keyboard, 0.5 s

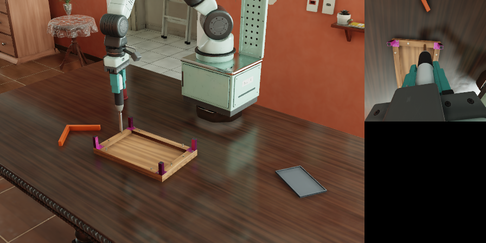R -229 603 1448, -1 100 1, 36 -1 93, 32. Camera 815, 0 46 89, 100 0 0

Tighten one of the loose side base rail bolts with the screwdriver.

> f7 x32
